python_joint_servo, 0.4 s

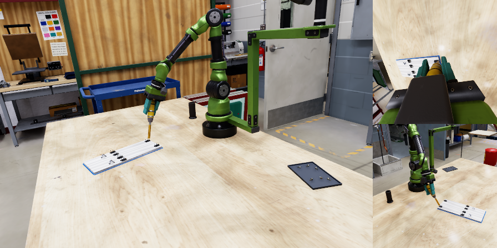R joints -6 -6 -33 139 -3 25 43, 303 -141 133, 40 -12 -91, -91 -20 -37, 33. Camera 621 1013 473, -38 -86 -33, -90 43 -8
arm.servo_j([-0.104, -0.097, -0.568, 2.422, -0.049, 0.440, 0.757])
arm.gripper.move(0.033)

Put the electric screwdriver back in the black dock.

arm.servo_j([-0.090, -0.128, -0.548, 2.408, -0.103, 0.487, 0.785])
arm.gripper.move(0.000)
